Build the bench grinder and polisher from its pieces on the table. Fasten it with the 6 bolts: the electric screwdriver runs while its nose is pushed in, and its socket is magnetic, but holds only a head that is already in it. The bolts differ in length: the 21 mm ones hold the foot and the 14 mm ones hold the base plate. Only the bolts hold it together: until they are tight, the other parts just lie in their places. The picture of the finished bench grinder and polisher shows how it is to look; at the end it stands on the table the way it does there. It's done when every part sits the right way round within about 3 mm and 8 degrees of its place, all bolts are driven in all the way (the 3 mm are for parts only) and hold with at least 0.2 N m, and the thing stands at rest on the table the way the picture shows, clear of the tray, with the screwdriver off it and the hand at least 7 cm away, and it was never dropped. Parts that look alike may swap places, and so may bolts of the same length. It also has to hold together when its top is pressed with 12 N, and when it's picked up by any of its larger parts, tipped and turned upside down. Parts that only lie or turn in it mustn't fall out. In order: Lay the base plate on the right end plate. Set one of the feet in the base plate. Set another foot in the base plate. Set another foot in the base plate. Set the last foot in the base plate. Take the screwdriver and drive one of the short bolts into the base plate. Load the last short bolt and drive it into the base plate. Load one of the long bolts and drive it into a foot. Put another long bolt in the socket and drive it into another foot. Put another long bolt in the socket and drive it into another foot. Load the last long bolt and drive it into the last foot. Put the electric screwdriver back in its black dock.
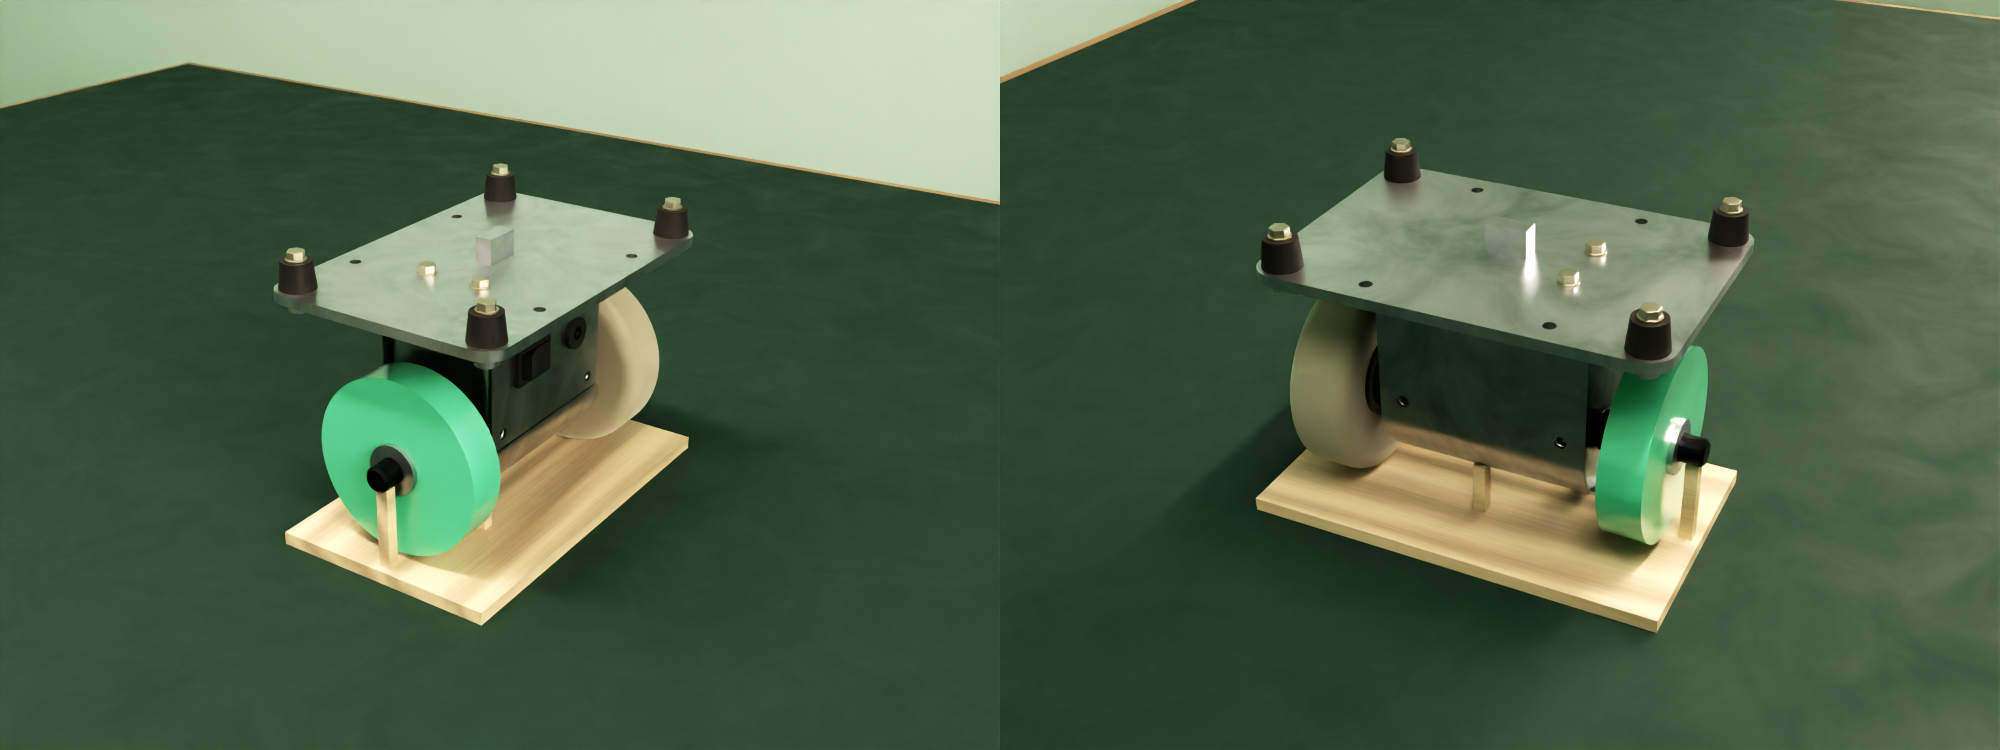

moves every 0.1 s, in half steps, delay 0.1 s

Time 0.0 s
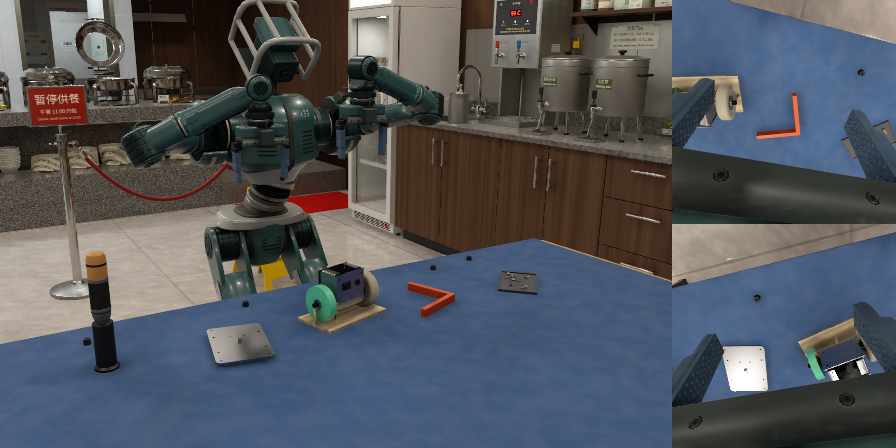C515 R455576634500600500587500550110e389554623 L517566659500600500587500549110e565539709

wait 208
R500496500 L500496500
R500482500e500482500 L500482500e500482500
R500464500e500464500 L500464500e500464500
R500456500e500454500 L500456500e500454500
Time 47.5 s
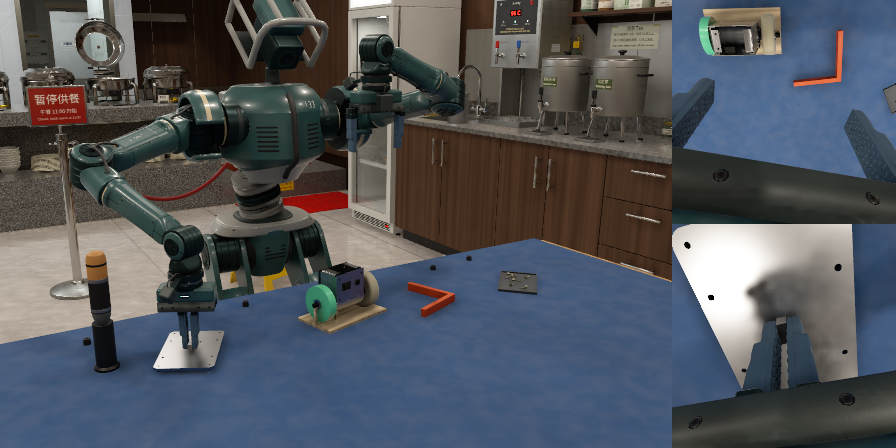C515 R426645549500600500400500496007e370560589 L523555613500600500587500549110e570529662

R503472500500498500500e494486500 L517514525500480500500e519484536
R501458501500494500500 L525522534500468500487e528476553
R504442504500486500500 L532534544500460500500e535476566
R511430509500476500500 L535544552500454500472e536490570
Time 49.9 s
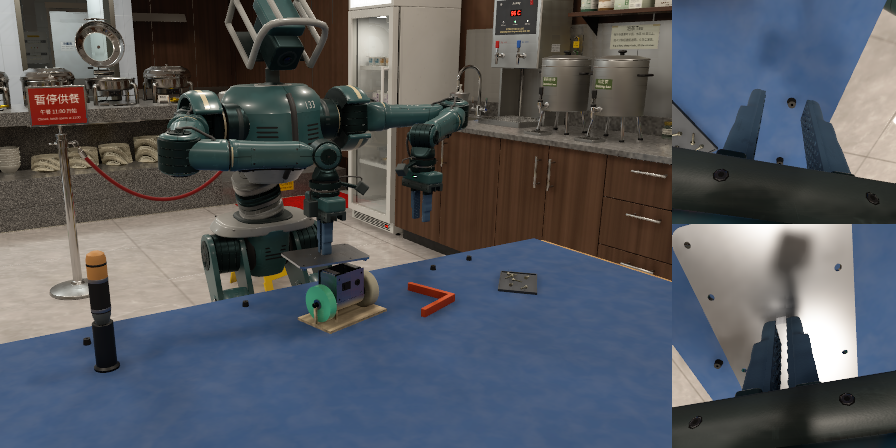C515 R496610591499600500550500414007e423551576 L557611662499600500443500582032e586546730

R526522517500472500500 L537580550500442500500
R516516509500482500500 L534578544499444499500
R507510505500492500500 L528570537499452499500
L520560525500460500500
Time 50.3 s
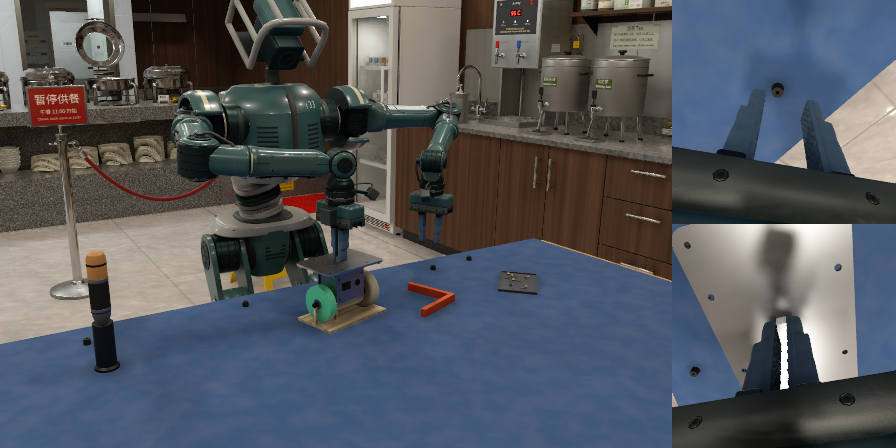C515 R502615595499600500568501427007e430554578 L565629673500600500413500549032e582549742

L513544518500472500500
L507528510500482500500
L503514506
L501504501500498500500
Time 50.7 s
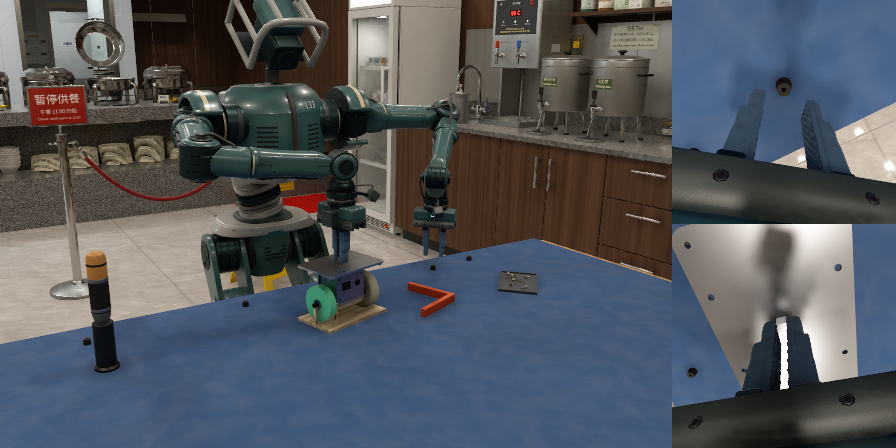C515 R503616596499600500569500428007e430554578 L568639677500600500404499528032e581549743

L500500500
hold
R500500500
hold
hold
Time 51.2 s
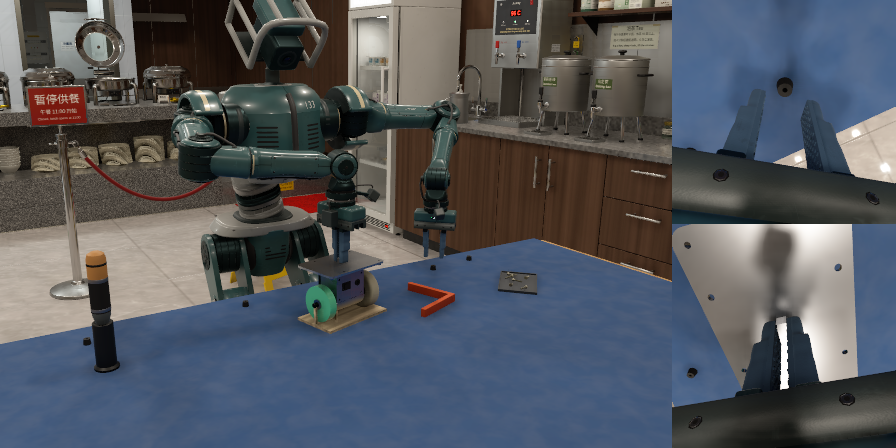C515 R503616596499600500569500428007e430554578 L568640677500600500404499527032e581550743

R500498500
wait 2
R500500500
R500504500
R501508501
R503506500
R501504499
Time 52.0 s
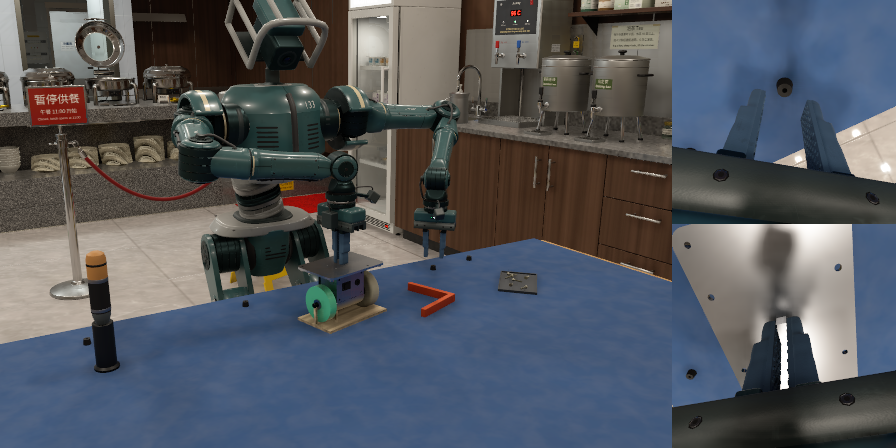C515 R503617596499600500569500428007e431555578 L568640677500600500404499527032e581550743

R500502500
R499502501
hold
hold
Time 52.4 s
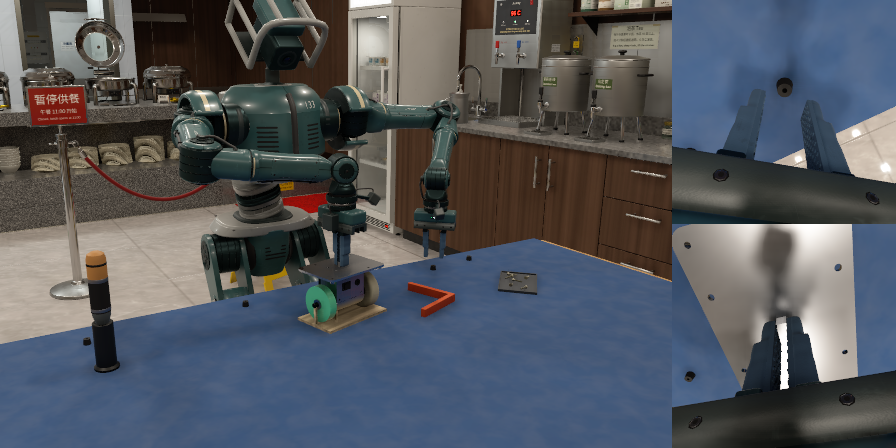C515 R503618596499600500569500428007e431555578 L568640677500600500404499527032e581550743

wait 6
R500500500
R499502499
hold
hold
hold
hold
hold
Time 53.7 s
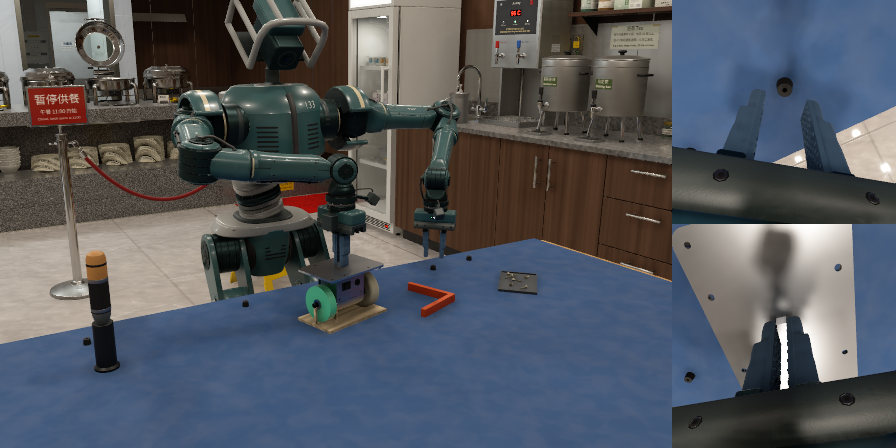C515 R503618596500600500569500428007e430555578 L568640677500600500404499527032e581550743

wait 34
L500500500500500500497
L500506500
L500514497500500500497
L499524496
L497530497
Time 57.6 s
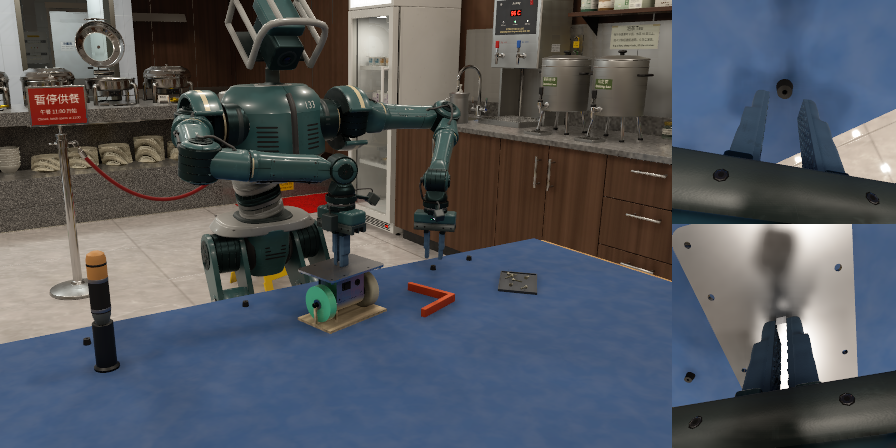C515 R503618596500600500569500428007e430555578 L568641677500600500404499527026e582550742

L499528499
L499522499
L501514499
L501508499500500500503
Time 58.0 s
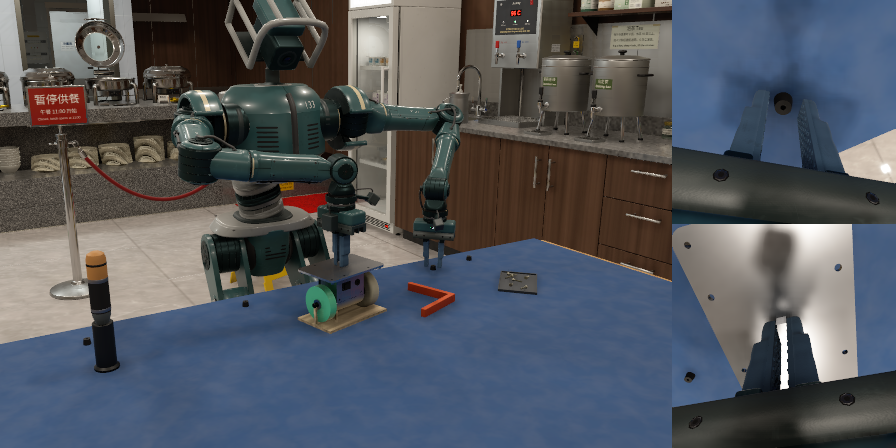C515 R503618596500600500569500428007e430555578 L568647677500600500404499527026e583552738

hold
L499500499500500500497
hold
L500500500500500500497
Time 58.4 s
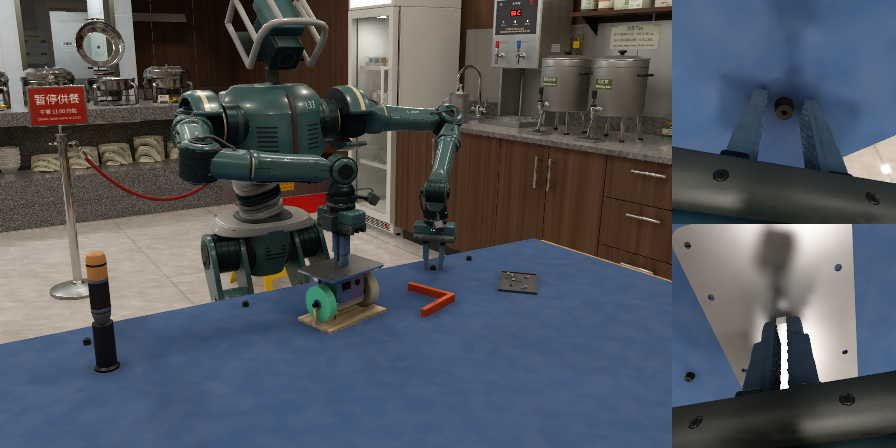C515 R503618596500600500569500428007e430555578 L568648676500600500404499527026e583552737

hold
L500500500500500500497
L500500500
L500500500500500500497
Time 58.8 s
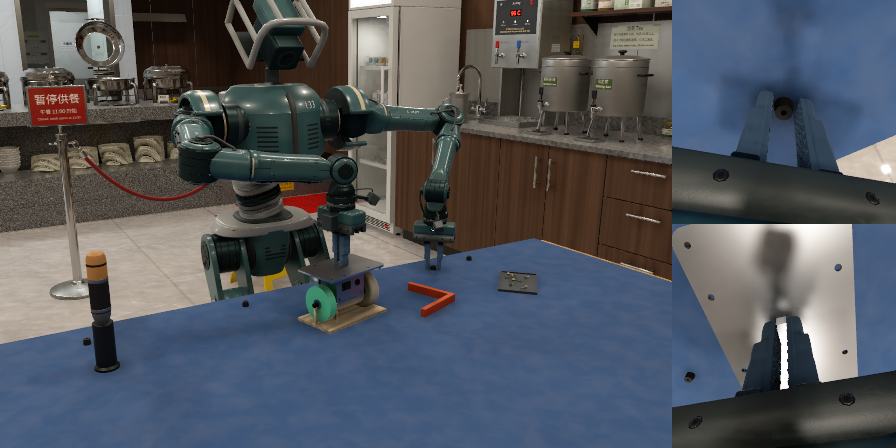C515 R503618596500600500569500428007e430555578 L568648676500600500404499527020e583552737

hold
L500500500500500500497
hold
L500500500500500500497
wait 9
R500502500500500500515
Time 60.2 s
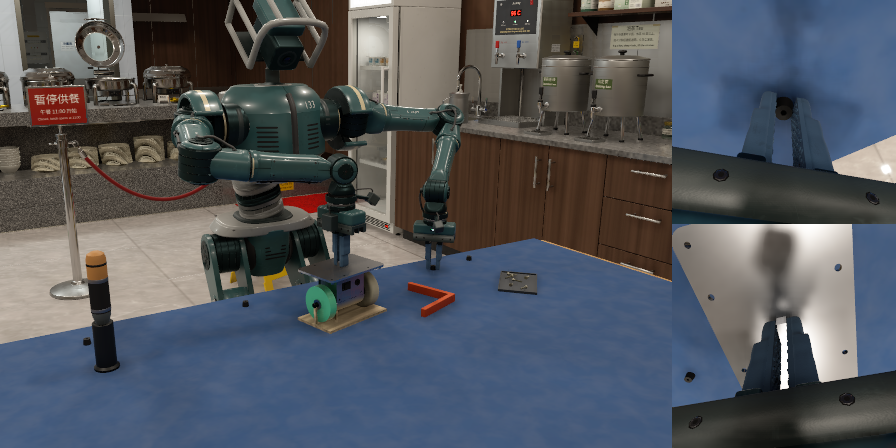C515 R503618596500600500569500428007e430555578 L568648677500600500404500527015e583552738

hold
hold
R501500499
hold
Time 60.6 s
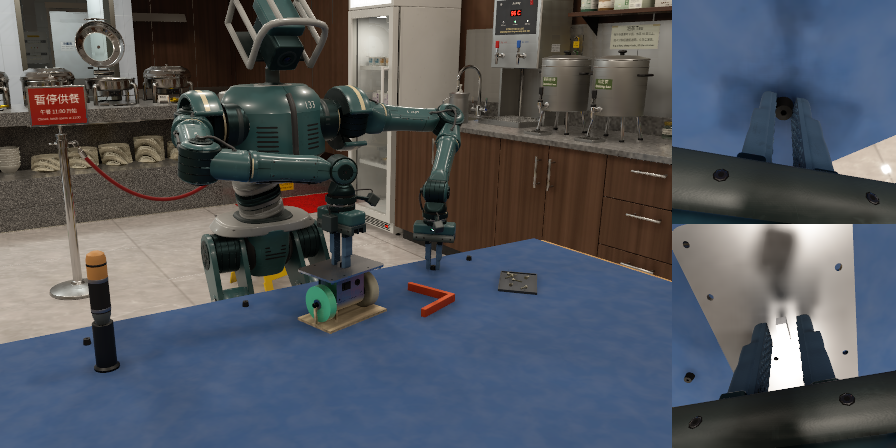C515 R503618595500600500569500428022e430556578 L568648676500600500404500527015e583552738

R500496500 L500496500
R500490500 L499488499
R495482497 L495476491
R485476495500504500500 L491466484
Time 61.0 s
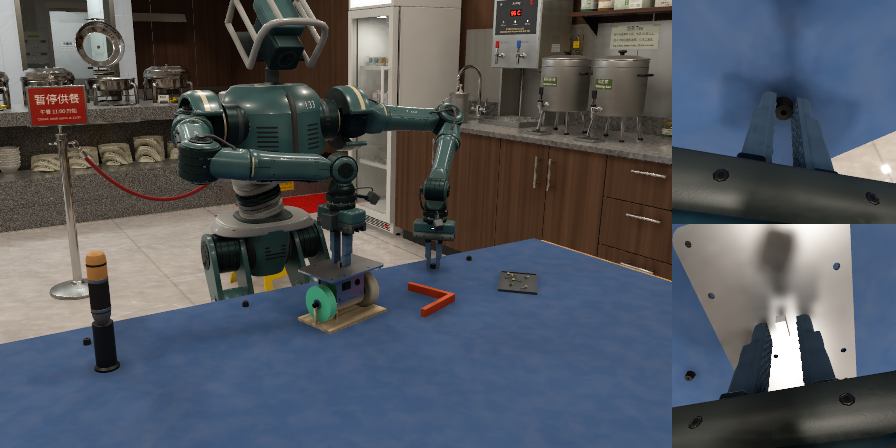C515 R503617595500600500569500428022e430555578 L567646676500600500404499527015e583552738

R468472491500508500500 L483456469
R450472489500510500509 L473446455
R432478483500514500500 L466444441e517496447
R415486480500518500500 L461448433
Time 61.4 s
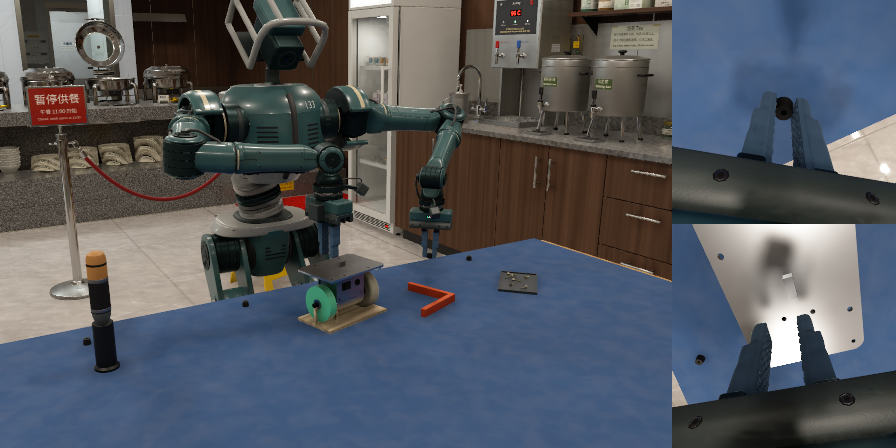C515 R494611593500600500564500423028e423552576 L563636668500600500404500527015e584551735

R405496478500520500500 L457452425
R402506478501522501500e399494507 L455454425e515492409
R401510476501522501500 L456458424
R401512476500522500500 L456462421
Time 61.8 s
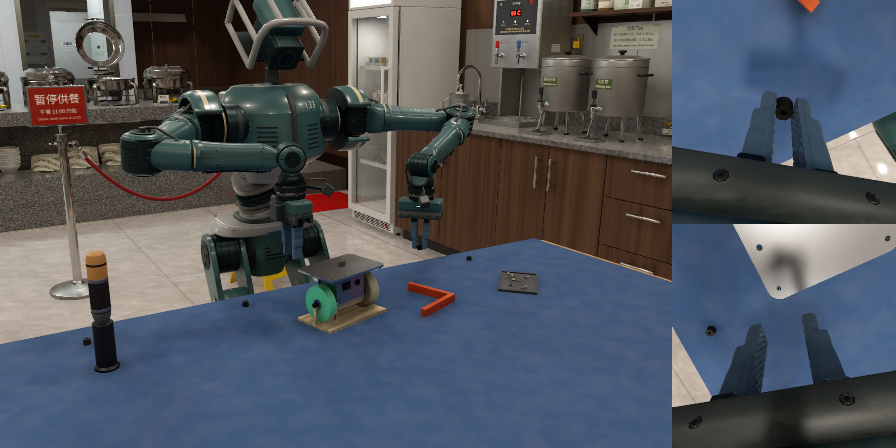C515 R473610588500600500551500414031e402551576 L554625652500600500404500527015e588550718

R401516476500520500500 L453464421
R399516475501520501500 L454464418
R398518473500522503500 L454464418e481482404
R398520473500522503500 L454466418
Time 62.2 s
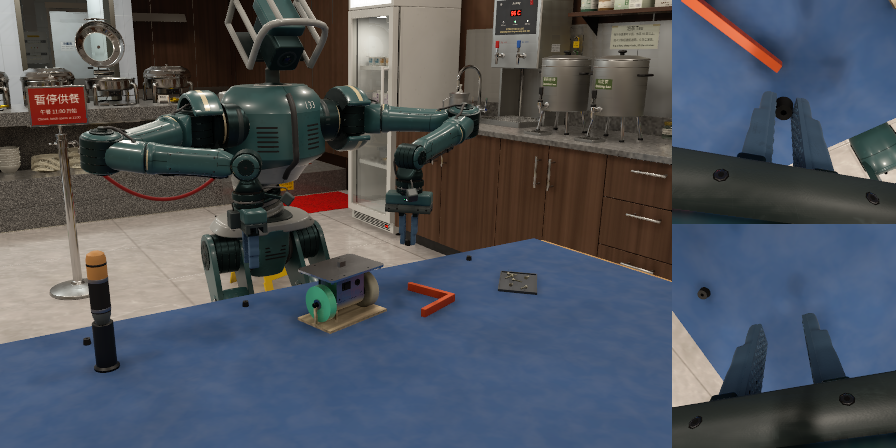C515 R451614582500600500537500407031e379551582 L544617634500600501404500527015e588548696

R401520473500520500500 L454470418
R404520473500520500500 L454476418
R404520473500522500500e431502561 L455480420
R401524476500522500500 L455490422e456492424
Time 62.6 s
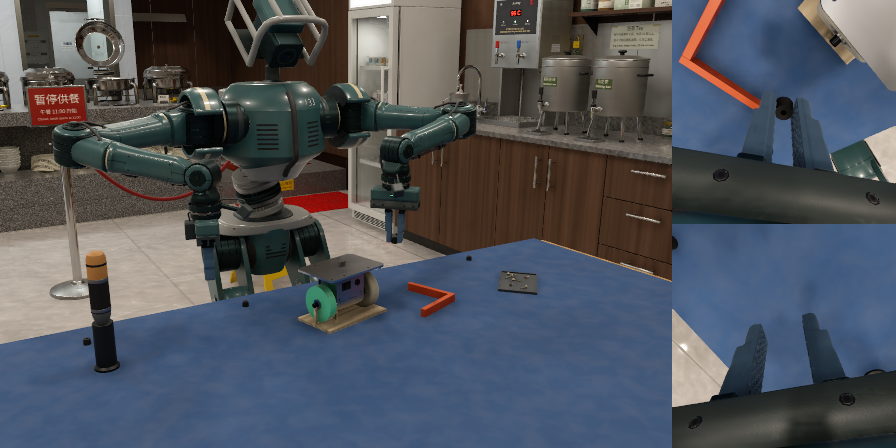C515 R429618576500600500521500402031e360549595 L534610616500600501404499527015e581545676

R402522478500522500500e448498562 L461496433
R405522478499520501500 L469500444e463496450
R405526478501520501500e464500553 L479506462
R404526473500522500500 L487504474
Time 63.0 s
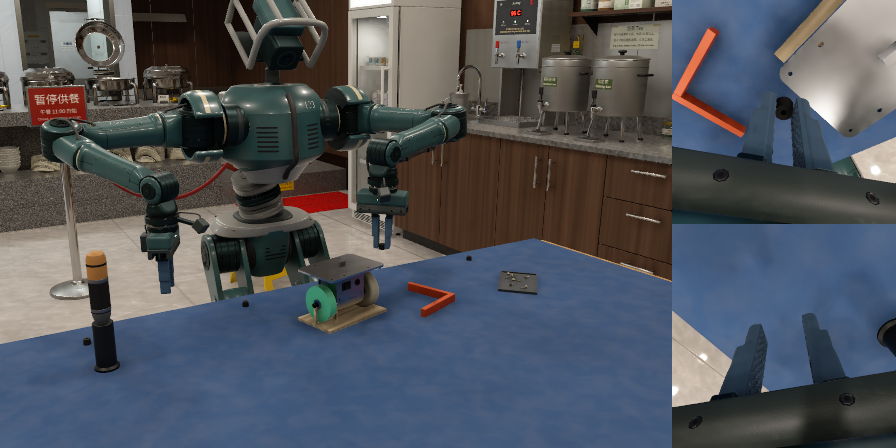C515 R408623570500600500505500400031e348548608 L526610602500600501404499527015e572545661

R404530473500522500500 L493508490
R404530473499522501500 L499502496
R409532477499520501500
R415534480500520500500
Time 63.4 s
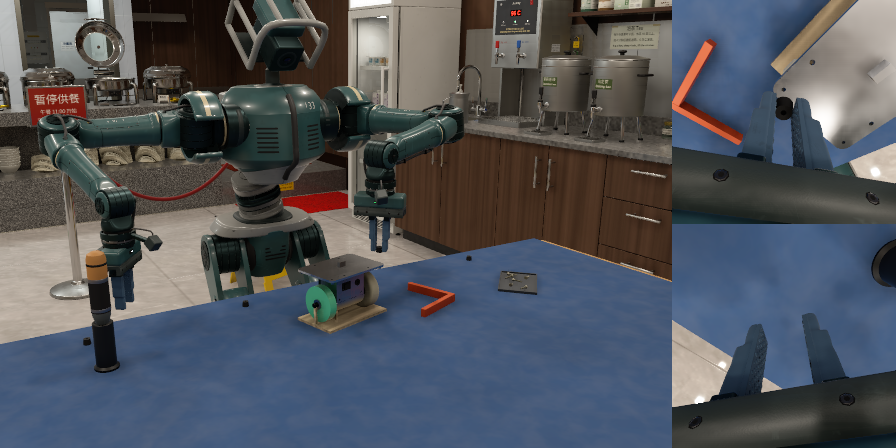C515 R387630565500600500488500401031e343547617 L525611600500600501404499527015e570546659

R427536482500518500500
R441534485500514500500
R461528489500510500500
R475520493499506501500
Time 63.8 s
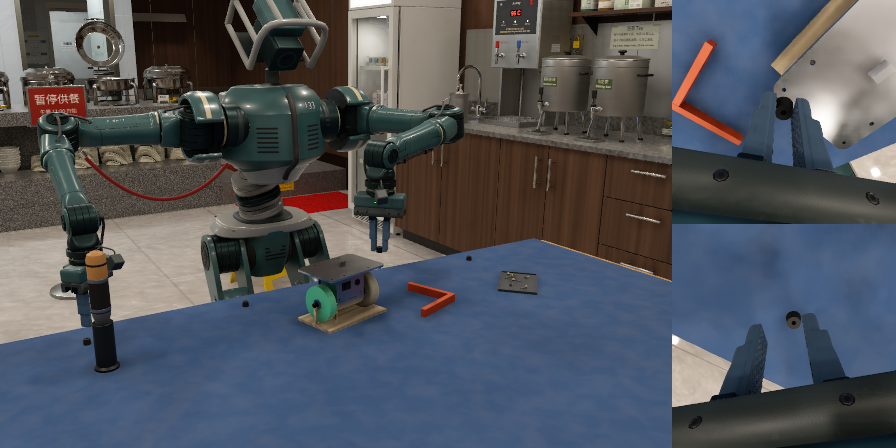C515 R372638561500600501476501403031e342546619 L525611600500600500404499527015e570546659

R489510497499504501500
R497504500
hold
hold
hold
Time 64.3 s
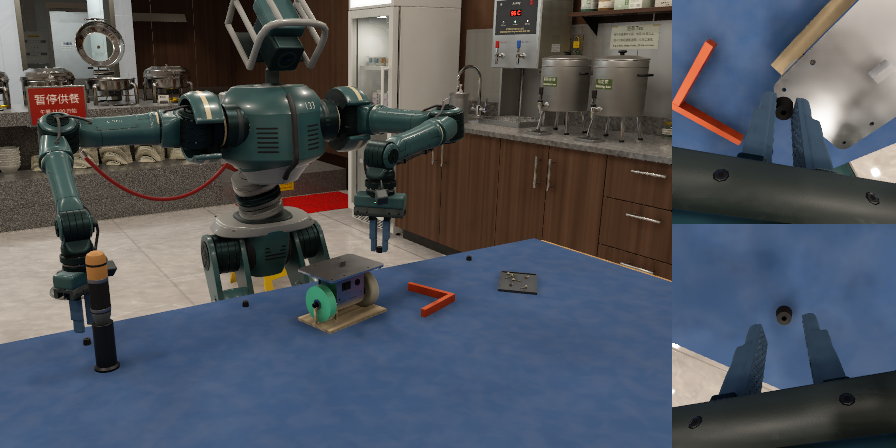C515 R370640560500600500473500404031e342546618 L525611600500600500404499527015e570546659

hold
L500502500
L499506499
L499512499
L499520499
L499526499
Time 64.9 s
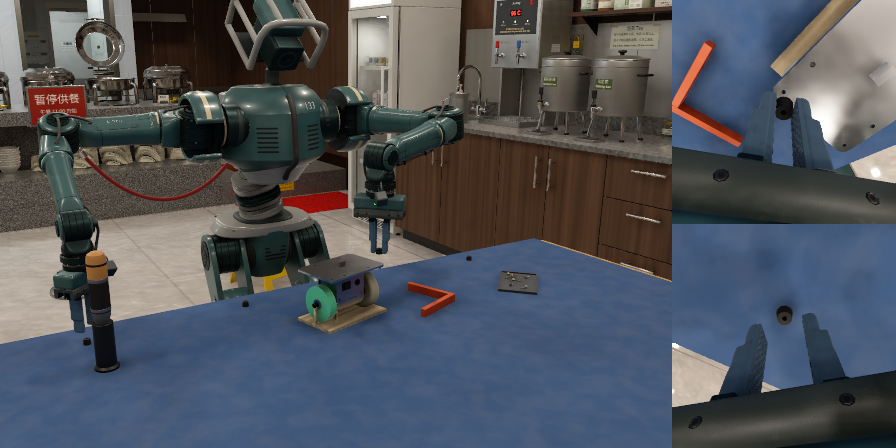C515 R370640560500600500474500404031e342546618 L525612600500600500404499527015e570546658

L499526499
L501518499
L501510499
L500506500
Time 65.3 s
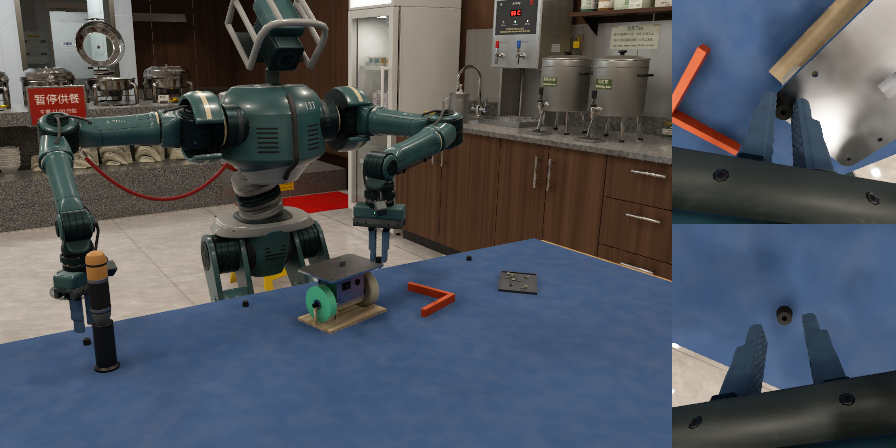C515 R370640560500600500474500404031e342546618 L524617599500600501404499527015e569549658

hold
hold
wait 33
R500500500500500500497
R500506500
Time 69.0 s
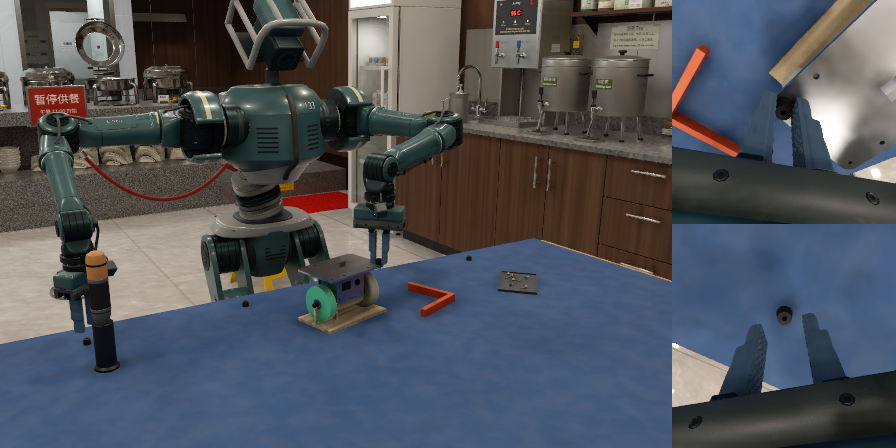C515 R370640560500600500474500404031e342546618 L524618599500600500404499527015e569549658

R499516501
R496526501500500500497
R497530500
R500528500
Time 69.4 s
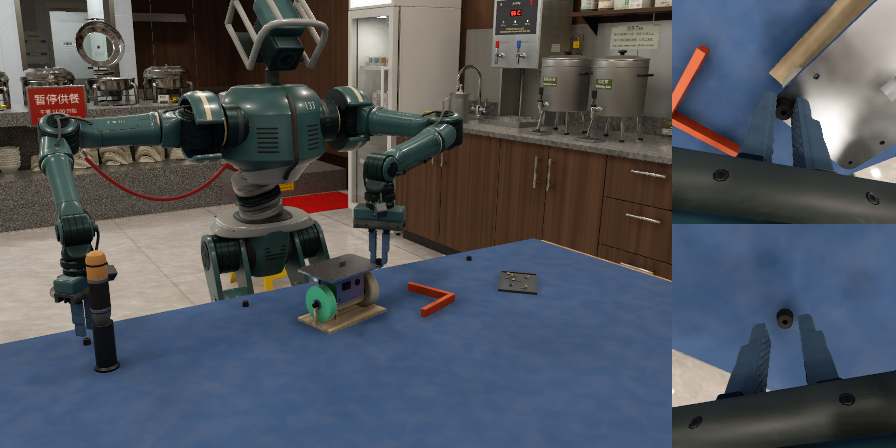C515 R369643560500600500474500404025e343547617 L524618599500600500404499527015e569549658

R499522501
R497514500
R500506500
R501502499
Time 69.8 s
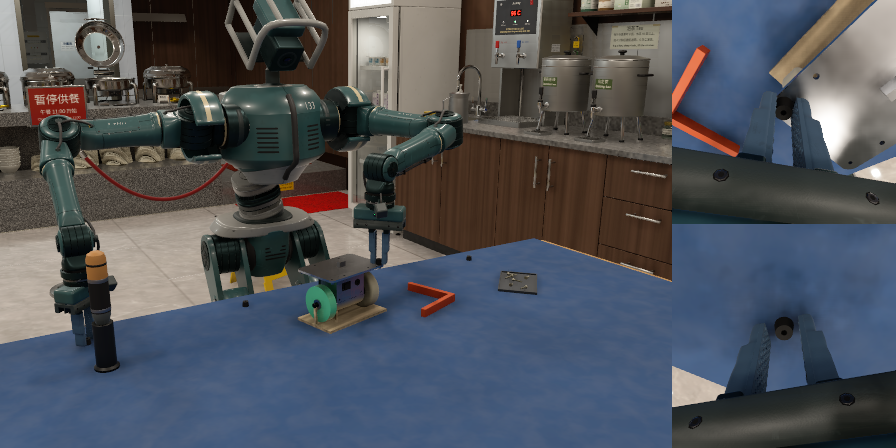C515 R369648560500600500473500404025e344548615 L524618599500600500404499527015e569549658

hold
hold
R500500500500500500497
hold
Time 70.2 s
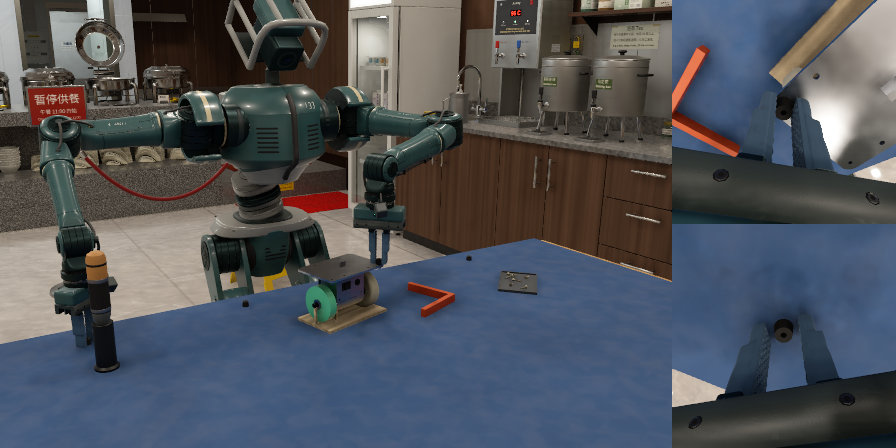C515 R369648560500600500474500404025e344548615 L524618599500600500404499527015e569549658

R500500500500500500497
hold
R500500500500500500497
hold
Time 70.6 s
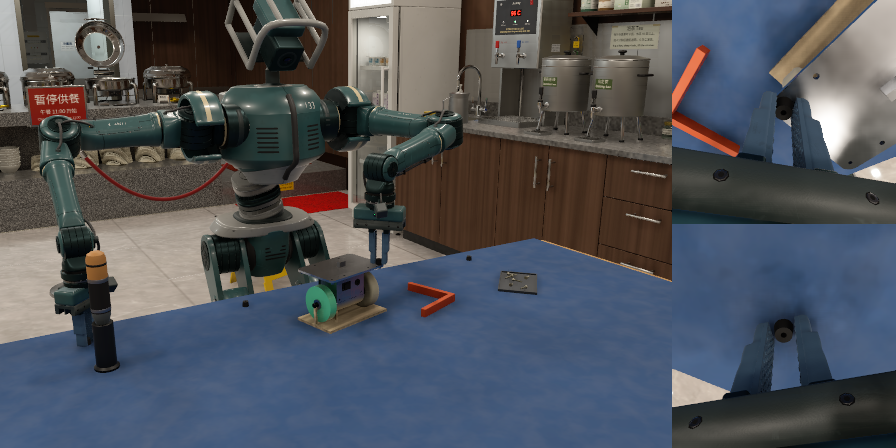C515 R369648560500600500473500404016e344548615 L524618599500600500404499527015e569549658

R500500500500500500497
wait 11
L500500500500500500511
hold
hold
hold
hold
hold
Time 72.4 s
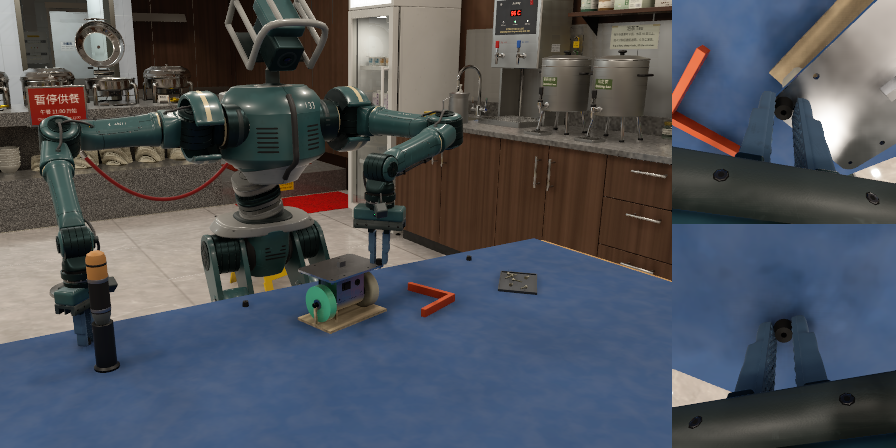C515 R369648560500600500473500404015e344548615 L524618599500600500404499527021e569549658

hold
hold
R500496500 L500498500
R501488501 L500492500
R508478503 L503484503
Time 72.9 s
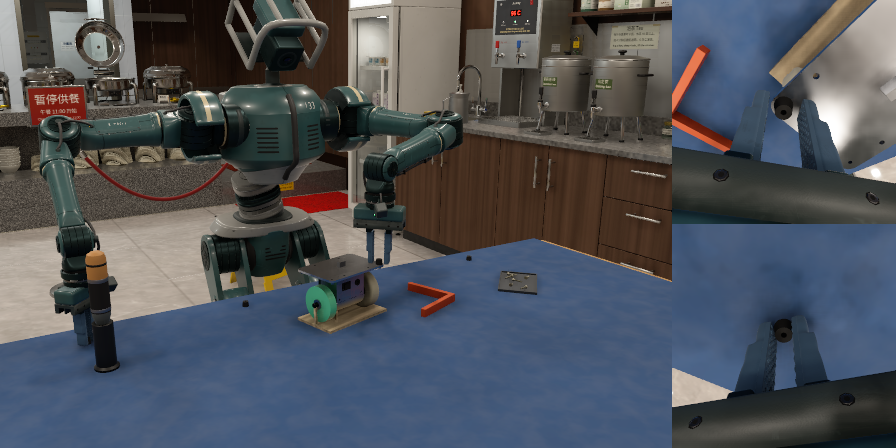C515 R369647560500600500473500404015e344548615 L524617599500600501404499527026e569549658

R519468507 L508478512
R536458511 L517474525500500500505
R553450514 L529474538
R566450516 L541480552500500500503
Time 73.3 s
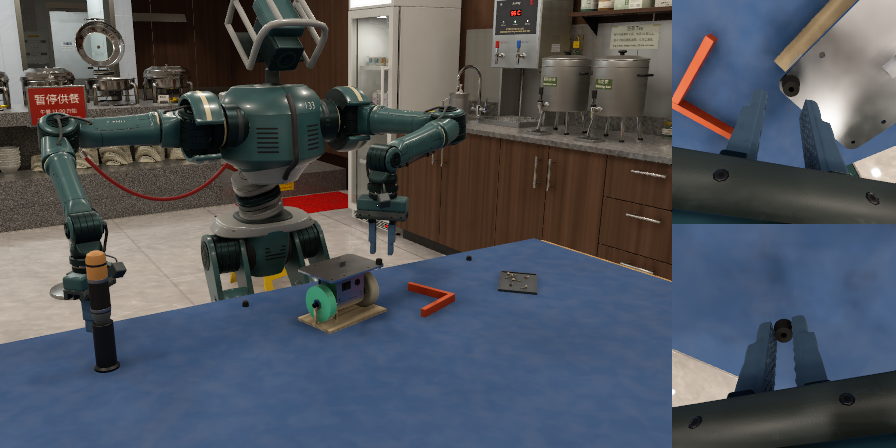C515 R375640562500600500474500404015e342547618 L527612603500600500404500527031e572547661

R578452519 L552488564
R588456520 L558496571e545488578
R591460523e513512475 L558506577
R592466525 L557514578e536502588
